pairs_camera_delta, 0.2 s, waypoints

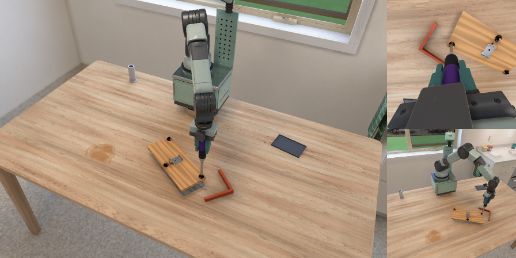R 36 76 1330, -1 76 65, -94 -23 25, 30. Camera 1160, 1 -75 -66

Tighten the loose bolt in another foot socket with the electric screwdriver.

position x=+0 y=+1 z=+2 rotation rx=+0.1 ry=+0.0 rz=+0.0 grip=-30
